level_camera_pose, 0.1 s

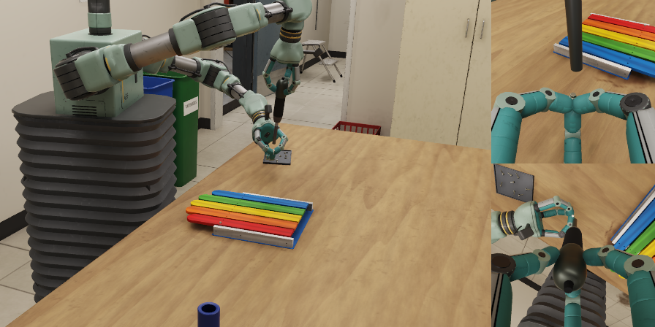R 113 345 1612, -9 97 22, -37 18 -91, 28, tips 0 -25 145, 18 10 143, -18 10 143. L 101 564 1663, 22 41 -89, -81 -43 -40, 0, tips 0 7 133, 7 -4 133, -7 -4 133. Base. Camera 1421, 1 34 94, 100 -2 0
R528586653491597522463518409028t500500500i500500500m500500500 L525641666522541411419457460000t500500500i500500500m500500500 B500500500

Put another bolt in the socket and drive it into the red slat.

R528586653491597522463518409013t499515494i485491492m516488491 Lt500498499i497503497m503502498
